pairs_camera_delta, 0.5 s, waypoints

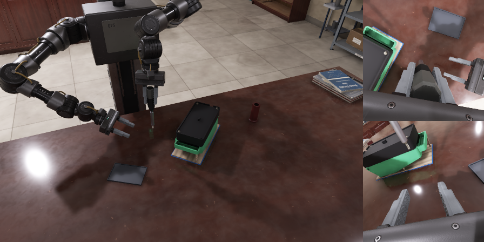R -237 41 1236, 91 40 14, -24 76 -60, 50. L -125 -82 1104, -4 90 44, -99 -8 8, 29. Base. Camera 922, 0 -77 -64

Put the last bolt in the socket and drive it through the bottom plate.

R: position x=-70 y=-29 z=-12 rotation rx=+24.7 ry=-2.2 rz=+26.0 | L: position x=+80 y=-10 z=-35 rotation rx=+0.3 ry=-6.0 rz=-5.4 grip=-29 | base forward=+0 left=+0 turn_left=+0.0
